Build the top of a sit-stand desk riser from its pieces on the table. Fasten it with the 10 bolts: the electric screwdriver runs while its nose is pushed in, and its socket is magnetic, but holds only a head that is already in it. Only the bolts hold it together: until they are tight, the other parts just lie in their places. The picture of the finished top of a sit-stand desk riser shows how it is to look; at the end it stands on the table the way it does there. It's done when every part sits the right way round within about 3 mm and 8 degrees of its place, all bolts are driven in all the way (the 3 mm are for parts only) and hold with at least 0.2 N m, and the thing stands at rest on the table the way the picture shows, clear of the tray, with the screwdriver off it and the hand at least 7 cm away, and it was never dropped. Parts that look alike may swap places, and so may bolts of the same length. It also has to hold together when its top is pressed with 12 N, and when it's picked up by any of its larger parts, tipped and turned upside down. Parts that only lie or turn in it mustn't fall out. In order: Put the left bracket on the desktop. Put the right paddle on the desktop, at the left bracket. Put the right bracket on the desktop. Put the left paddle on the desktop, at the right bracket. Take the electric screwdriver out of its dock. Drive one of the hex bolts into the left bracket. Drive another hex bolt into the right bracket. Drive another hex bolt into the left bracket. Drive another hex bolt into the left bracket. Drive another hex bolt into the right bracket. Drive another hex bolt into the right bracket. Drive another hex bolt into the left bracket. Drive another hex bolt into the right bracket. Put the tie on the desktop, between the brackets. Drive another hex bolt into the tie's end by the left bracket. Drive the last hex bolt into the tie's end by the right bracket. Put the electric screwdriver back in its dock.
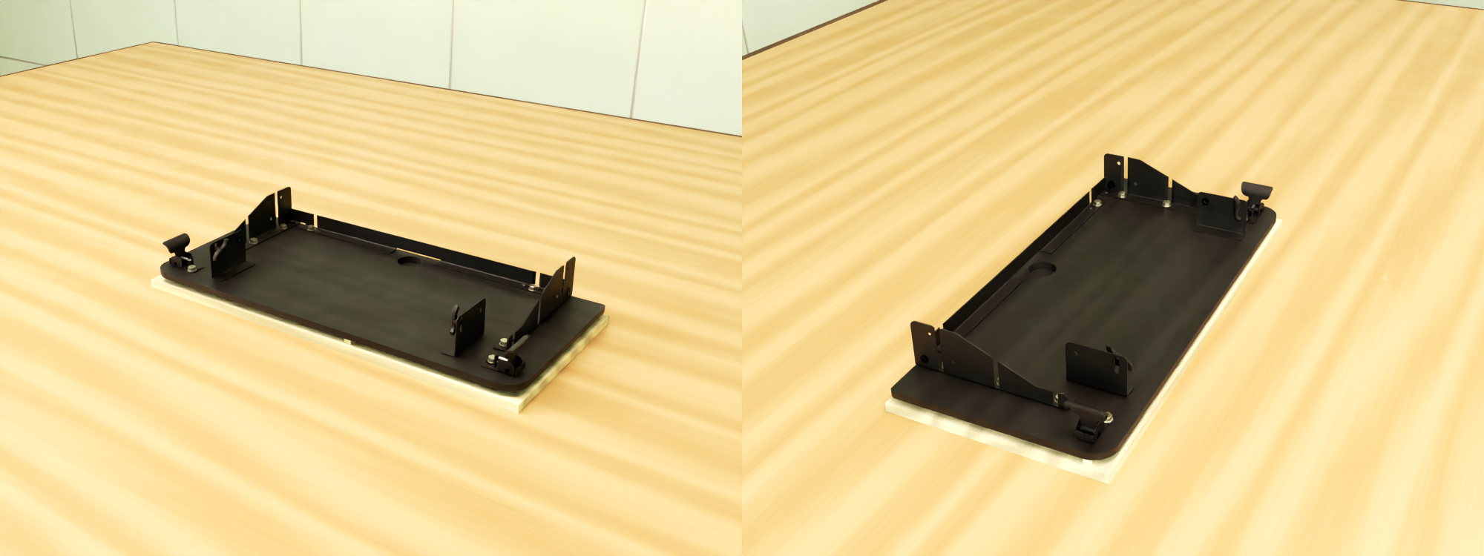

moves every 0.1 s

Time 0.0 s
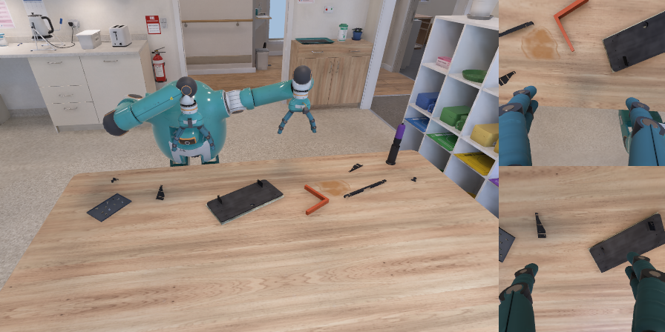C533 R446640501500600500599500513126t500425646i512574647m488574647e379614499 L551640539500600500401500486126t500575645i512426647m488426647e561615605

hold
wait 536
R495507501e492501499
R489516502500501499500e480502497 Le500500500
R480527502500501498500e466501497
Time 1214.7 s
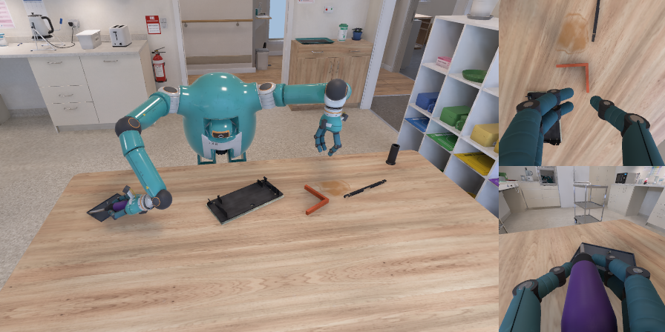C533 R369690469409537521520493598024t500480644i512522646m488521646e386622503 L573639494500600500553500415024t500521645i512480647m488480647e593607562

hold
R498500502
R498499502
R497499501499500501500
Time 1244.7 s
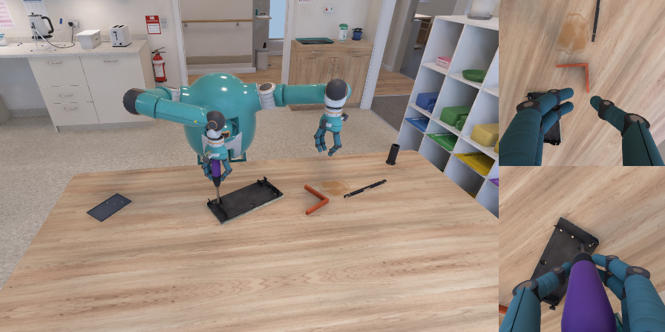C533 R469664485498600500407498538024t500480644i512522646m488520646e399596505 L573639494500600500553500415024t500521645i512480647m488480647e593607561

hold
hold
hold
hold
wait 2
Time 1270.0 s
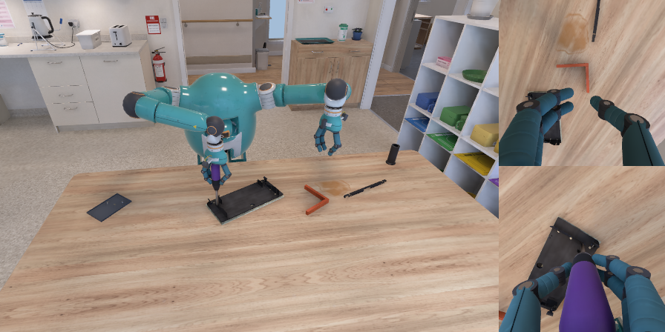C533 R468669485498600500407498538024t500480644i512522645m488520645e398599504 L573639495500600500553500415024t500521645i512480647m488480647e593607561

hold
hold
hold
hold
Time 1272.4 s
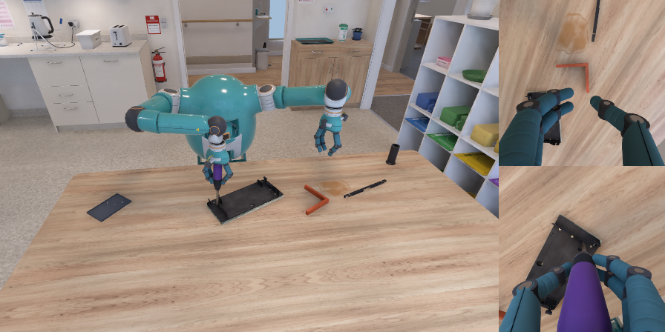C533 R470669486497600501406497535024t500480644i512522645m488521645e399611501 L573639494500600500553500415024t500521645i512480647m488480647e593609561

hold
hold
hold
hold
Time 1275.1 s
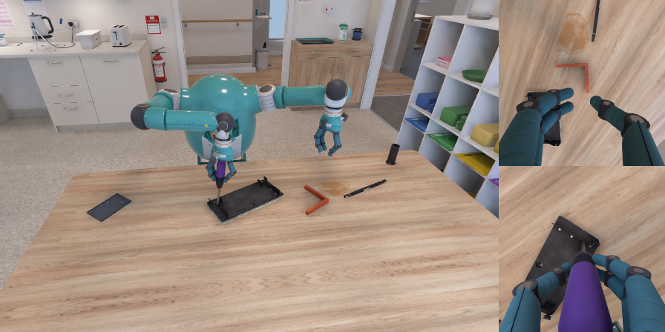C533 R473667488488599494407491536024t500480644i512522645m488521645e406608501 L573639494500600500553500415024t500521645i512480647m488480647e593609561

R517503513490500514500
R516503512491500512500
R511500508494500508500
R506497503497500504500
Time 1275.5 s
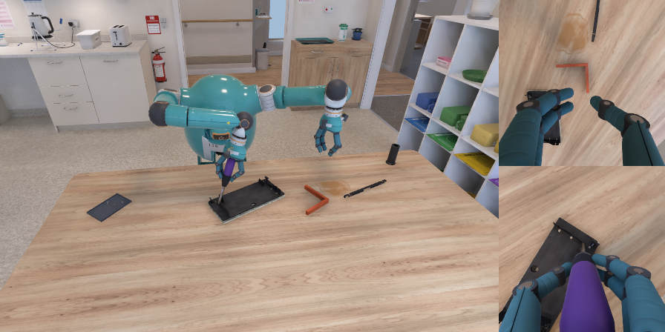C533 R479668492471594482410480538024t500480644i512522645m488521646e421606503 L573639494500600500553500415024t500521645i512480647m488480647e593609561

R502494502
R502492502
R502492501
R501495501
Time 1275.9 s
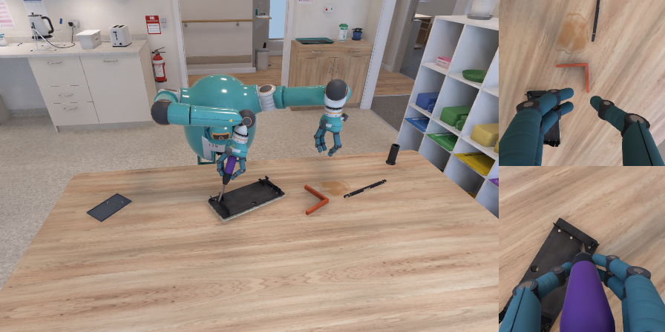C533 R479666493470594481410479538024t500480644i512522646m488521646e422605503 L573639494500600500553500415024t500521645i512480647m488480647e593609561

hold
R500498500
hold
hold
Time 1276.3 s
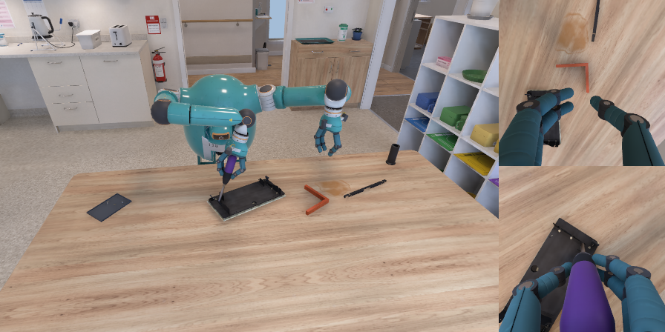C533 R479666493470594481410479538024t500480644i512522646m488521646e422605503 L573639494500600500553500415024t500521645i512480647m488480647e593609561

hold
hold
hold
hold
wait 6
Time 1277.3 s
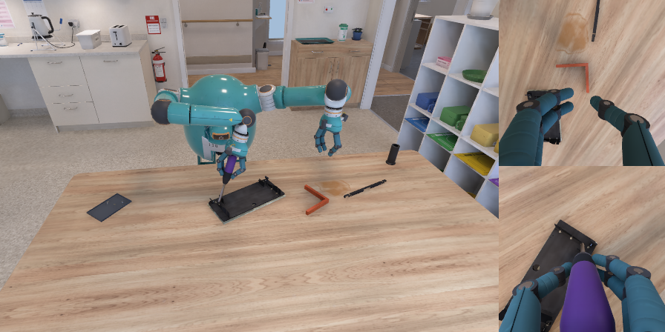C533 R479666493470594481410479538024t500480644i512522646m488521646e422605504 L573639494500600500553500415024t500521645i512480647m488480647e593609561

hold
hold
hold
hold
hold
hold
hold
Ri500476491
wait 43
R500493500e500493502
R500481500e500484504
R491474498500506499500e491475506 Le500499500
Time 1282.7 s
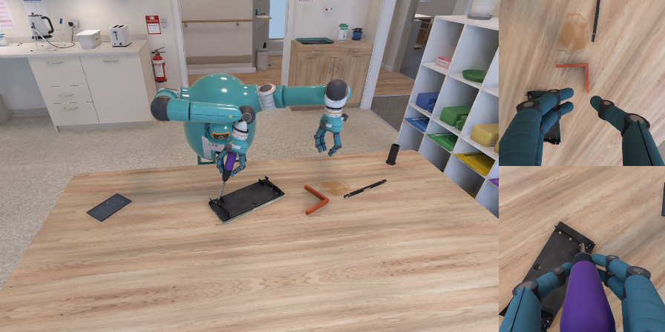C533 R479660492470594481410479539024t500480644i512522646m488521646e422602504 L573638494500600500553500415024t500521645i512480647m488480647e593608561

R474476494501515498500
R458486490502523498500e462491499
R453489487501527496500
R452498488501530496500
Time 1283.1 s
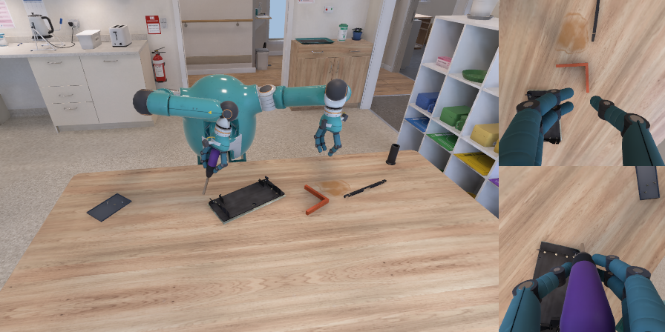C533 R461655488471595494428482567024t500480644i512522646m488521646e408596505 L573639494500600500553500415024t500521645i512480647m488480647e593609561

R452500488501532496500e454501503
R451500488500533496500
R450500489500533496500i500476490
R450501491499534496500e453501513
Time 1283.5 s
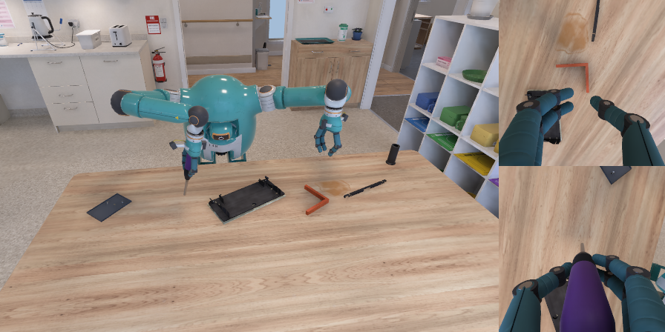C533 R440656484477597507468486594024t500480644i512522646m488521646e387597507 L573639494500600500553500415024t500521645i512480647m488480647e593609561

R449501492499535496500
R450500495498535496500
R450501497498534497500e455501523
R450501498497534497500
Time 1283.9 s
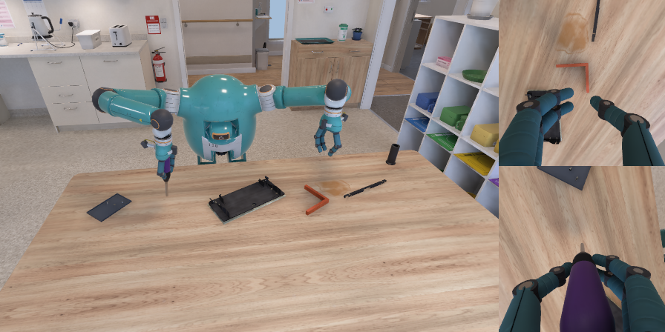C533 R418657482489598513519489598024t500480644i512522646m488521646e366598515 L573639494500600500553500415024t500521645i512480647m488480647e593609561

R451501500496535498500
R451502502497535498500
R452500503496534498500
R451501505496534499500
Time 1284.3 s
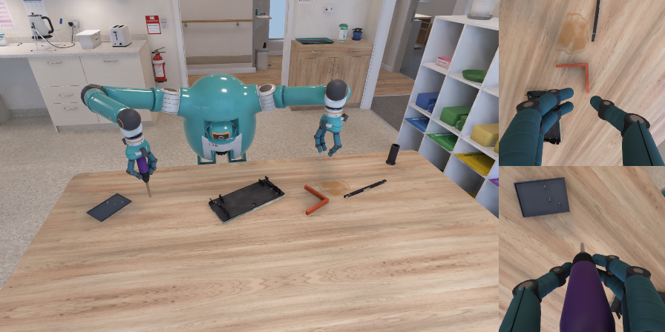C533 R397658482499599511565493576024t500480644i512522646m488521646e349600529 L573639494500600500553500415024t500521645i512480647m488480647e593608561

R450501506496535500500
R449501506495535501500
R450503507495533501500
R451504507496531501500
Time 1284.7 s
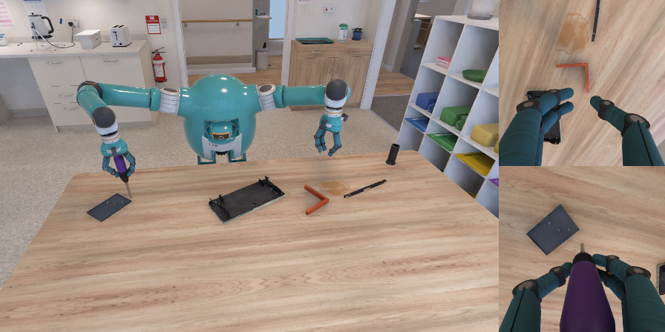C533 R376659485502600503594497535024t500480644i512522646m488521646e337602545 L573639494500600500553500415024t500521645i512480647m488480647e593608561

R451505506497530501500
R456508504497525502500
R466511503498517502500
R480512502499510501500
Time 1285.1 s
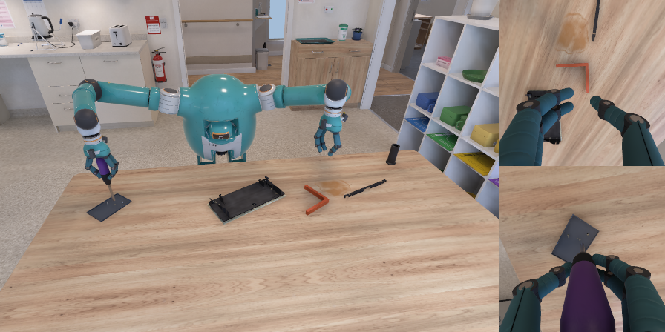C533 R359664487501600499600499503024t500480644i512522646m488521646e332603556 L573639494500600500553500415024t500521645i512480647m488480647e593608561

R492512501
R498509500500501500500
hold
Rt500526487
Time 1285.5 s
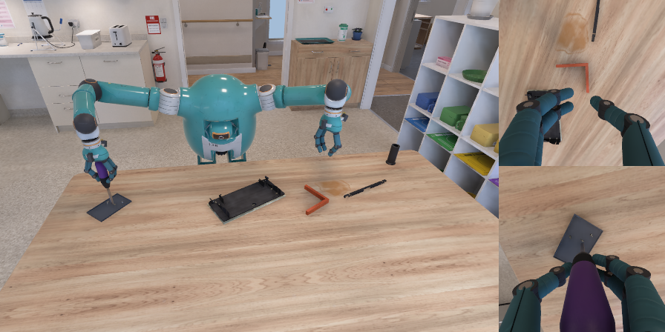C533 R358667487501600499600499500024t500480644i512522646m488521646e332603557 L573639494500600500553500415024t500521645i512480647m488480647e593608561

hold
hold
hold
hold
hold
hold
hold
hold
hold
hold
hold
hold
hold
hold
hold
hold
hold
hold
hold
hold
Ri500475490
hold
hold
Rm500479492
hold
hold
hold
hold
hold
hold
hold
hold
hold
hold
hold
Rt500526488
hold
hold
hold
hold
hold
hold
hold
hold
hold
hold
hold
hold
hold
hold
hold
hold
hold
hold
Ri500475489
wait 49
R501499501
R501501504499501500500
R501503506
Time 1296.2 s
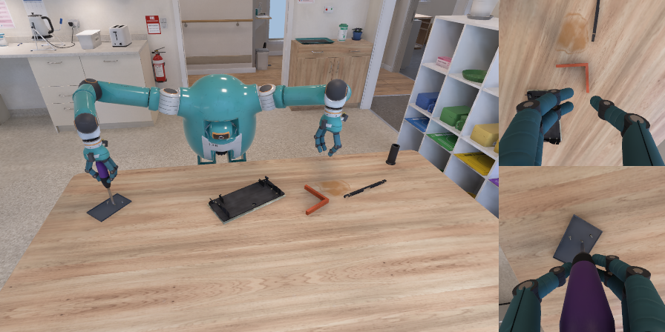C533 R358667488500600498600500500024t500480644i512522645m488520646e332603558 L573639494500600500553500415024t500521645i512480647m488480647e593608561

R500504506
R501503504
R501503502
R500502501
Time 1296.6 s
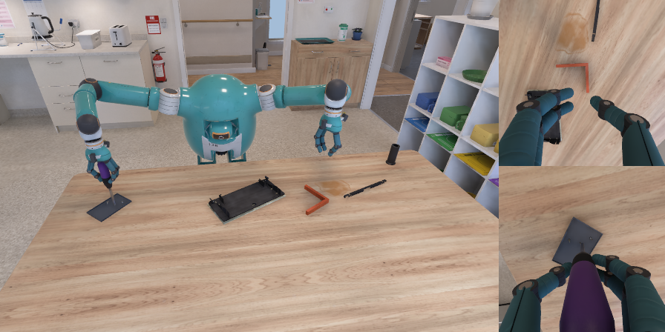C533 R358669489501600498600499500024t500480644i512522645m488520646e331603559 L573639494500600500553500415024t500521645i512480647m488480647e593608561

R499501500
R500500500
R500500500
hold
Rm500480493
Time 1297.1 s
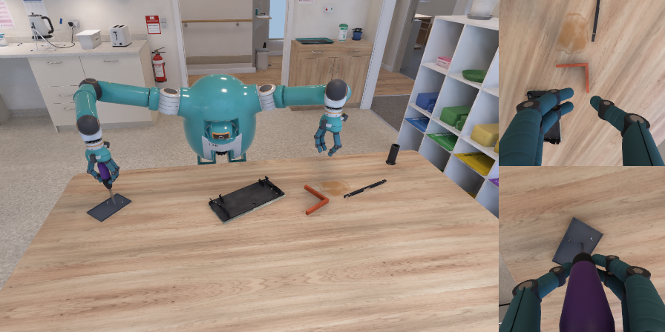C533 R358670489501600498600499500024t500480644i512522645m488520646e331603559 L573639494500600500553500415024t500521645i512480647m488480647e593608561

hold
hold
hold
hold
hold
hold
hold
R500500500
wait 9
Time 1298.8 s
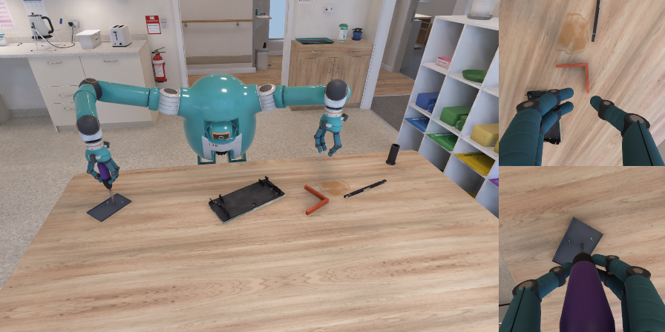C533 R358670489501600498600499500024t500480644i512522645m488520646e331603559 L573639494500600500553500415024t500521645i512480647m488480647e593608561

hold
hold
hold
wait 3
R500500500500499500500
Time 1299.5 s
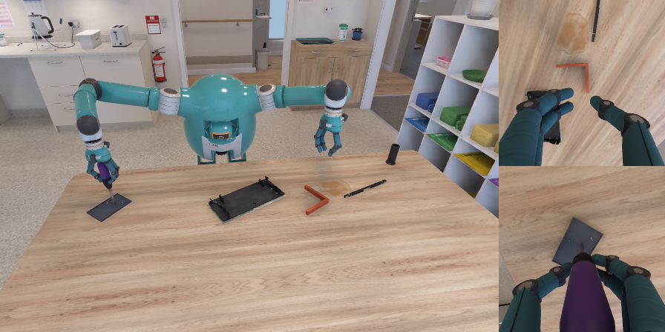C533 R358670489501600498600499500024t500480644i512522645m488520646e331603559 L573639494500600500553500415024t500521645i512480647m488480647e593608561

R498500499
R496499497500497500500
R493499494500495500500
R490499491500493500500m500480492
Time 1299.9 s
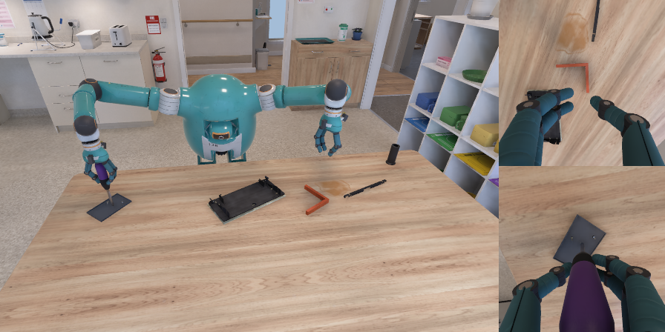C533 R356670487501600498600499505024t500480644i512522645m488520646e331603559 L573639494500600500553500415024t500521645i512480647m488480647e593608561

R487499489500491500500
R486499487500489500500
R486499487500489500500
R485499487500489500500
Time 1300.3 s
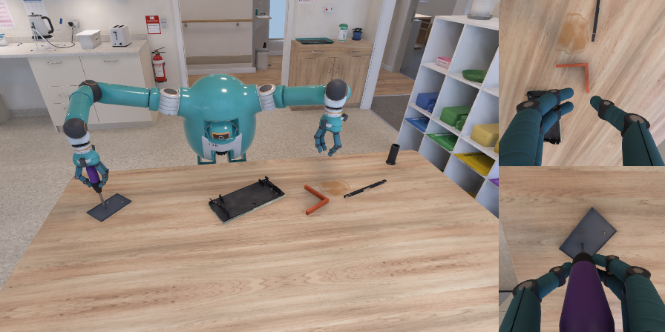C533 R350670482502600499598499521024t500480644i512522645m488520646e332604555 L573639494500600500553500415024t500521645i512480647m488480647e593608561

R484499488500489500500
R484499488499489500500
R484499489499489501500
R485499491500491501500
